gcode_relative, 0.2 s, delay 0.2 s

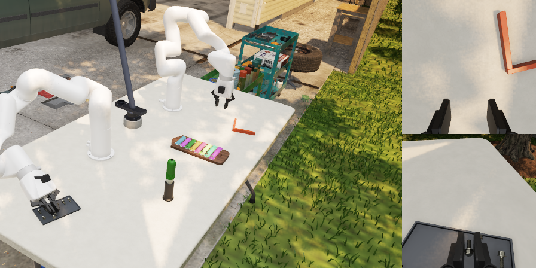R 185 -746 30, 86 -13 -50, -15 -99 0, 11. L 390 302 150, 0 0 -100, 100 4 0, 45. Camera 1058 -1475 1010, -35 80 -49, 88 46 12

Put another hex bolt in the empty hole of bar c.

T1 G91 G1 X9.0 Y7.7 Z18.0 A0.4 B2.2 C-0.3 S7.2
